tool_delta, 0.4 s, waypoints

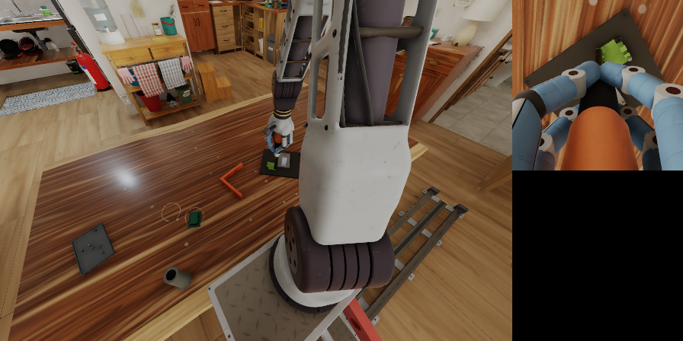R 89 474 519, 0 100 -1, -76 1 66, 0, tips 19 -4 146, 18 9 146, -18 8 147, -18 -6 146. Base. Head -34 50. Camera 1383, 0 77 64, 100 0 0

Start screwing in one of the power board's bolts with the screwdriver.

R500500499t499512494i500484492m500482491r500516492 B500500500
